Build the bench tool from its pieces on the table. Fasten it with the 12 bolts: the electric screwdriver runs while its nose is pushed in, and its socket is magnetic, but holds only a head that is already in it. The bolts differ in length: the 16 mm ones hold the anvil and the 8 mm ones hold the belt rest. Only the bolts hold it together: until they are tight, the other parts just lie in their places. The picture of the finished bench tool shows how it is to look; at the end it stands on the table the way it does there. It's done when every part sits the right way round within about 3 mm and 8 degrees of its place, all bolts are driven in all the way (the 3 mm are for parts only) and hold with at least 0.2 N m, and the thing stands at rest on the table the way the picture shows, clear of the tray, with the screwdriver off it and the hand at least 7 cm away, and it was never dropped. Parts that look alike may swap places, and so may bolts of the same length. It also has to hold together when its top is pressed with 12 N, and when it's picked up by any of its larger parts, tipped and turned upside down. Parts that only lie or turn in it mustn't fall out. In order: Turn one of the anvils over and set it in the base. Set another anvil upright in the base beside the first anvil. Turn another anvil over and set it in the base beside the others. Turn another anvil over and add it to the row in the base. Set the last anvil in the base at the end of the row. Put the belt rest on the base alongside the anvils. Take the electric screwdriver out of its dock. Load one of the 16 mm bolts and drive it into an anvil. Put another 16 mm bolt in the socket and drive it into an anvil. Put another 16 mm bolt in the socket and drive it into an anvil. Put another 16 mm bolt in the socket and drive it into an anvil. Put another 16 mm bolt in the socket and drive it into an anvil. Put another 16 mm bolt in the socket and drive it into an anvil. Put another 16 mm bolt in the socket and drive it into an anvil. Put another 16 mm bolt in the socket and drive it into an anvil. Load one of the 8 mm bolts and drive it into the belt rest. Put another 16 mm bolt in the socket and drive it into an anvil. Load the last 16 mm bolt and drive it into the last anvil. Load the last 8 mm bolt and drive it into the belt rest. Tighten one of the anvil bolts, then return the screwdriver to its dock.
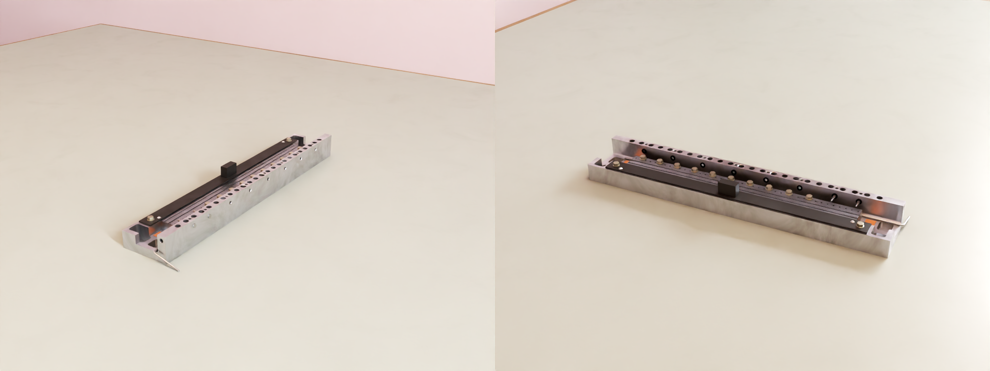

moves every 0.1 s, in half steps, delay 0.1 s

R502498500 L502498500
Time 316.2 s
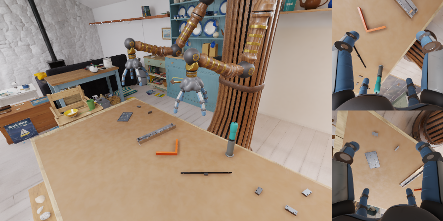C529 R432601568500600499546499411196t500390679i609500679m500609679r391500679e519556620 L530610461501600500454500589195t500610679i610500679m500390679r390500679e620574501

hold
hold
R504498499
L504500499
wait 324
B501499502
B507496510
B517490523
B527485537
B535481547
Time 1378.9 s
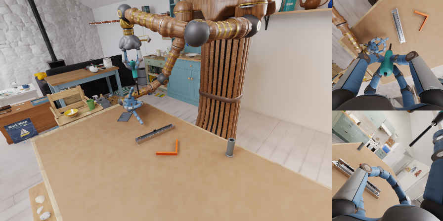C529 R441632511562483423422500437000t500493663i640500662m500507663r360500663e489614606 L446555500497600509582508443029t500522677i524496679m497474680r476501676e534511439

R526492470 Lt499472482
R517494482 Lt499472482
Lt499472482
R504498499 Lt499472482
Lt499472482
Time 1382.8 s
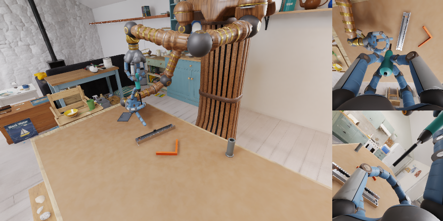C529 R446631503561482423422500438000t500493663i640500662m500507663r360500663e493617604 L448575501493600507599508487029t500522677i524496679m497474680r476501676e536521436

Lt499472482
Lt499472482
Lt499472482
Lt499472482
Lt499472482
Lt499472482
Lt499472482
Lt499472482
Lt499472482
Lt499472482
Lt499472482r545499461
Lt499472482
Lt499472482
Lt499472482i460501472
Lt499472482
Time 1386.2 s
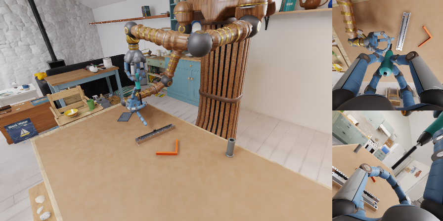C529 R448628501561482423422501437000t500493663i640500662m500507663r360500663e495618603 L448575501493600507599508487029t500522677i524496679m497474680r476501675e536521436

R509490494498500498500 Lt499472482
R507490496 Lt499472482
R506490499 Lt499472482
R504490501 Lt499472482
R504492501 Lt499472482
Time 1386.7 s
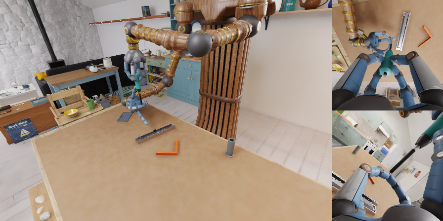C529 R449626500561480423422502437000t500493663i640500662m500507663r360500663e497619603 L448575501493600507599508487029t500522677i524496679m497474680r476501675e536521436

R504490501 Lt499472482
R504490501 Lt499472482
R504492501 Lt499472482
R504494499 Lt499472482
Lt499472482
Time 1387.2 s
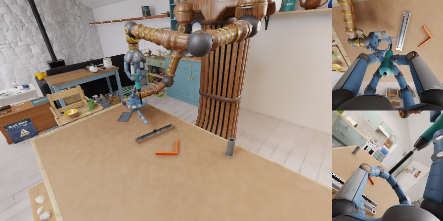C529 R450624500561480423422502438000t500493663i640500662m500508663r360500663e498619603 L448575501493600506599508487029t500522677i524496679m497474680r476501675e536521436

Lt499472482
R502496502 Lt499472482
Lt499472482
Lt499472482
R504498499 Lt499472482
R502502500
R502504502
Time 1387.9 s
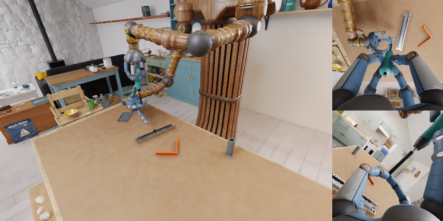C529 R449624500561480423422502437000t500493663i640500662m500508663r360500663e497619603 L448574501493600506599508487029t500522677i524496679m497474680r476501675e536521436

R504504501 Lt499472482
R504504499 Lt499472482
Lt499472482
Lt499472482
Lt499472482
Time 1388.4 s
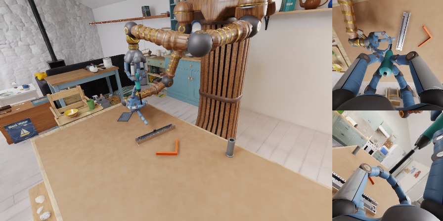C529 R449626500561480423422502437000t500492663i640500662m500508663r360500663e497619603 L448575501493600506599508487029t500522677i524496679m497474680r476501675e536521436

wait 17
Rm500499500
hold
Li459501471
hold
hold
hold
hold
hold
hold
hold
hold
hold
hold
hold
hold
Lm499542471
hold
hold
Li459502470
hold
Lr545499463
hold
hold
hold
hold
hold
Lt500473482
hold
hold
hold
hold
hold
hold
hold
hold
hold
hold
hold
hold
hold
hold
hold
hold
Rt500501500
Rt500499500m500501500
Rt500498500m500502500
Rt500497500m500503500
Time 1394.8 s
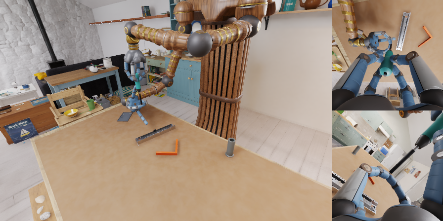C529 R449626500561480423422502437000t500492663i640500662m500507663r360500663e497619603 L448575501493600507599508487029t500522677i524496679m497474680r476501675e536521436

Rt500497500i502500499m500504500r498500498
Ri504500497r496500497
Ri504500497r495500496
R502500502
R499500506i502500498r498500498
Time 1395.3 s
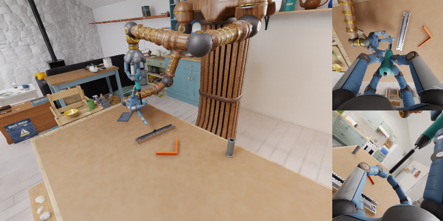C529 R449626500561480423422502437003t500489663i644500659m500511663r356500659e497619603 L448575501493600507599508487029t500522677i524496679m497474680r476501675e536521436

R496502511
R493504514i501500499
R489504517r497500497e477484507
R483502526
R474504532503498497500 L503500497500502500500
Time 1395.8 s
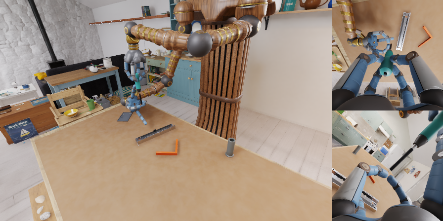C529 R447627503561480423422502438004t500489663i646500657m500512663r357500660e495617604 L448575501493600507599508487029t500522677i524496679m497474680r476501675e536521436

R458512525516496488500 L499512488500508500500
R447522511528494480500 L495524477500514502500t500473483
R444530487541492471500 L492540463500522502500
R449534470548492467500 L490552453500528502500
R456534464548494467500 L489562449500532502500e514528491
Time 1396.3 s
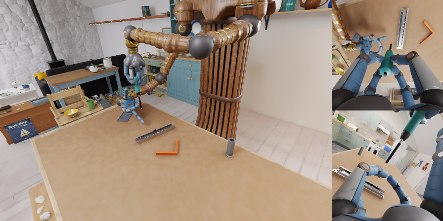C529 R434632507562485423427526437004t500489663i646500657m500512663r357500660e481610605 L446581497493599507597508476029t500522677i524496679m497474680r476501675e538525435

R463530469543498470500 L491566447501534504500
R470522476536500476500 L491566447501534504500
R475516481529500482500 L491568449498530502500
R481512486522500487500 L491562457498522502500e503526503
R488506490516500490500 L493556465500512502500
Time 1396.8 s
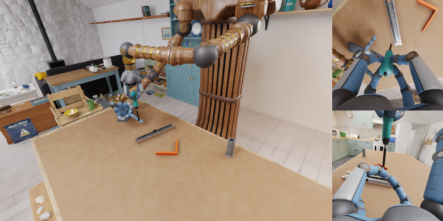C529 R424640500563496422441563449004t500489663i646500657m500512663r357500660e465600597 L443598484494599510586510450029t500522677i524496679m497474680r476501675e542534433

R497502497 L495548475
L496540482
R504496501 L500530490
L501526496e495510507
Re489490494 L502526498m500542471
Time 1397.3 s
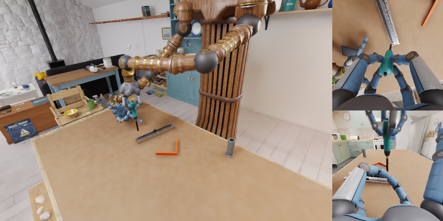C529 R422642498563500422445571455004t500489663i646500657m500512663r357500660e463598595 L440613476495599511582510443029t500522677i524496679m497474680r476501675e543540433

L504524499
L504518501
L504512499
L504504499
hold
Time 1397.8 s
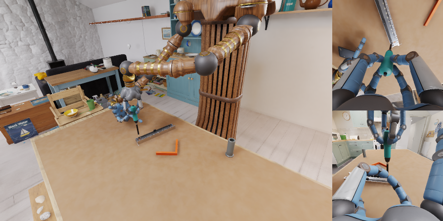C529 R421642498563500422445571456004t500489663i646500657m500512663r357500660e462597596 L440620475495599511582511444029t500522677i524496679m497474680r476501675e543543434

Li458502469
hold
hold
hold
hold
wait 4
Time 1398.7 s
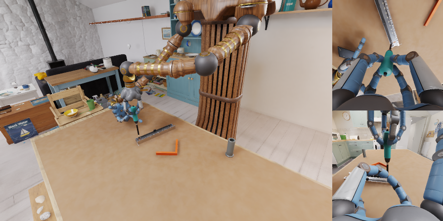C529 R421642498563500422445571455004t500489663i646500657m500512663r357500660e462597596 L440621475494599511582511444029t500522677i524496679m497474680r476501675e543543434

hold
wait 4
Lr544498463
hold
hold
hold
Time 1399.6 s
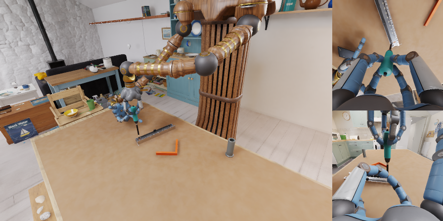C529 R421642498563500422445571455004t500489663i646500657m500512663r357500660e462597596 L440621475494599511582511444029t500522677i524496679m497474680r476501675e543543434

hold
hold
hold
hold
hold
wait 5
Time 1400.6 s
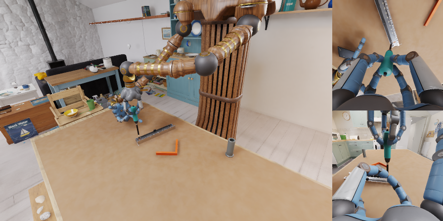C529 R421642498563500422445571455004t500489663i646500657m500512663r357500660e462597596 L440621475494599511582511444029t500522677i524496679m497474680r476501675e543543434

hold
Lr544499464
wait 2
L502500500
L502504500
L504508501
L504508501
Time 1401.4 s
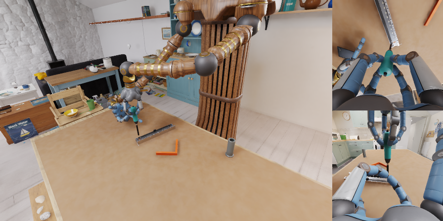C529 R421642498563500422445571455004t500489663i646500657m500512663r357500660e462597596 L440622475494599511582511444029t500522677i524496679m497474680r476501675e543543435

L504506501
L504504501
L504502501
L502500502
L502500500
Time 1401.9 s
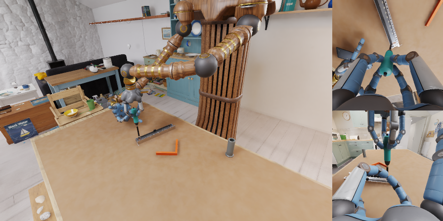C529 R421642498563500422445571455004t500489663i646500657m500512663r357500660e462597596 L440624476495599511582511444029t500522677i524496679m497474680r476501675e543545435

L504502499
hold
L504500499
L504500499
L504500501i458501469
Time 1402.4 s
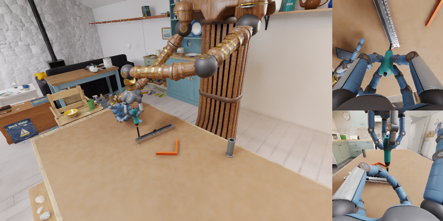C529 R421642498563500422445571456004t500489663i646500657m500512663r357500660e462597596 L440625475494599511582511444029t500522677i524496679m497474680r476501675e544545435

hold
hold
Lm500543471
L502496500
hold
Rt500499500m500501500
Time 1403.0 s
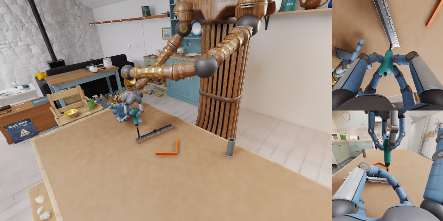C529 R421642498563500422445571455004t500489663i646500657m500512663r357500660e462597596 L440626475494599510582511444029t500522677i524496679m497474680r476501675e544546435

Rt500487508i495500504m500512508r501500501
Rt500458520i484500512m500539518r513500509 Li458502469
Rt500429520i472500518m500569519r526500516
Rt500429509i470500517m500583508r529500516
Rt500444496m500562498r521500510
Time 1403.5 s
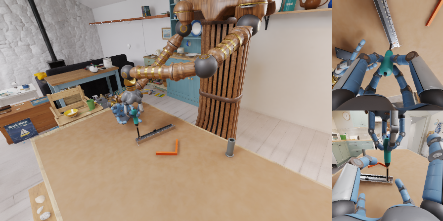C529 R421642498563500422445571455111t500432685i626500672m500562684r375500672e462597596 L440626475494599511582511444029t500522677i524496679m497474680r476501675e544546435

hold
Rr504500501
hold
Rt500499499i499500500
hold
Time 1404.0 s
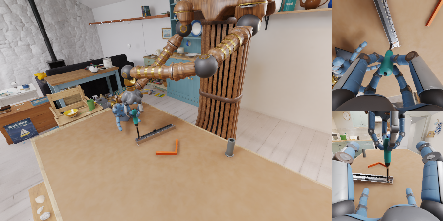C529 R421642498563500422445571455196t500391679i610500679m500609679r390500679e462597596 L440626475494599511582511444029t500522677i524496679m497474680r476501675e544546435

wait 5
Rt500502500i498500500m500499499r501500500
R506498499t500502501i498500501m500499500r502500501
Ri498500501m500498501r502500501
R507498496t500501501i498500501m500498501r502500501
R509496496t500501500
R511496494m500499500
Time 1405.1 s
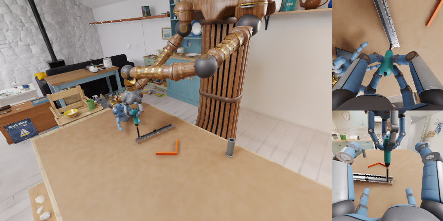C529 R422643497563500422445571455196t500392680i608500680m500608680r392500680e462597596 L440626475494599511582511444029t500522677i524496679m497474680r476501675e544546435

R509498494r501500500
R510496492
R512496489
R512496489
R510496492
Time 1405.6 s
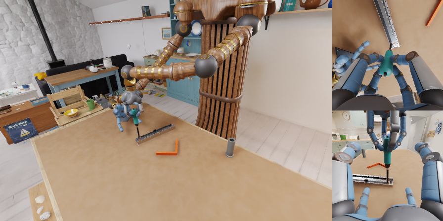C529 R424643495563500422445571455194t500393679i607500680m500607680r394500680e464599595 L440626475494599511582511444029t500522677i524496679m497474680r476501675e544546435

R510496492
R512496491
R514496489
R512498489
R512498489
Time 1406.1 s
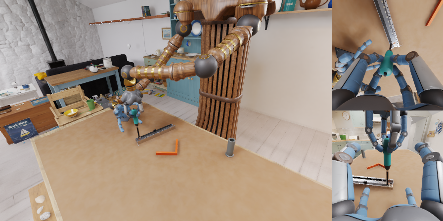C529 R426642492563500422445571455194t500393679i607500680m500607680r394500680e465600595 L440626475494599511582511444029t500522677i524496679m497474680r476501675e544546435

R512498489
R512498489
R512498491
R514498491
R514496489
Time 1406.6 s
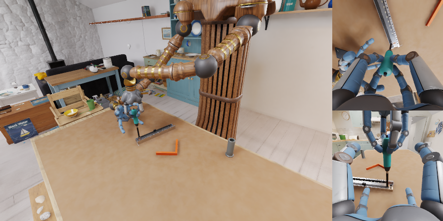C529 R428643489563500422445571455194t500393679i607500680m500607680r394500680e466601594 L440626475494599511582511444029t500522677i524496679m497474680r476501675e543546435

R514496489
R514498489
R516498486
R517496484
R522496479
